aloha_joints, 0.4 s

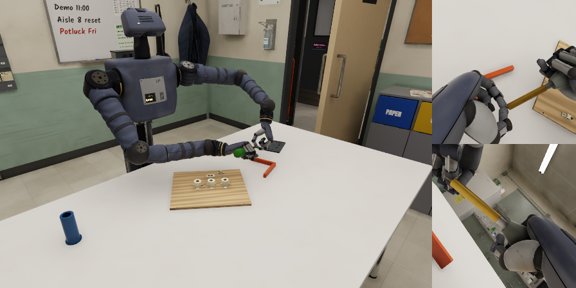R joints 46 0 -87 77 -50 -53 81, 575 197 98, 81 19 -55, 40 49 77, 0, tips 36 62 104, 20 34 73, 5 33 73, -9 28 69, -21 27 68. L joints 61 74 -79 97 106 -48 36, 485 303 95, -31 -65 -69, -89 -6 45, 0, tips 18 -40 105, 19 -53 107, 6 -44 66, -10 -42 60, -21 -40 54. Torso joints 667. Camera 1186 -616 624, -66 63 -41, 69 73 0
[1.067, 1.294, -1.383, 1.700, 1.846, -0.835, 0.634, 0.00, 0.018, -0.040, 0.105, 0.019, -0.053, 0.107, 0.006, -0.044, 0.066, -0.010, -0.042, 0.060, -0.021, -0.040, 0.054, 0.807, -0.004, -1.524, 1.352, -0.881, -0.922, 1.407, 0.00, 0.036, 0.062, 0.104, 0.020, 0.034, 0.073, 0.005, 0.033, 0.073, -0.009, 0.028, 0.069, -0.021, 0.027, 0.068, 0.667]

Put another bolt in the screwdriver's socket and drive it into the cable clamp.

[1.051, 1.310, -1.379, 1.690, 1.870, -0.832, 0.594, 0.00, 0.018, -0.042, 0.104, 0.019, -0.052, 0.106, 0.006, -0.044, 0.066, -0.010, -0.041, 0.060, -0.021, -0.040, 0.054, 0.808, -0.002, -1.522, 1.360, -0.869, -0.922, 1.397, 0.00, 0.034, 0.065, 0.102, 0.021, 0.044, 0.057, 0.005, 0.045, 0.056, -0.011, 0.044, 0.056, -0.021, 0.039, 0.044, 0.667]
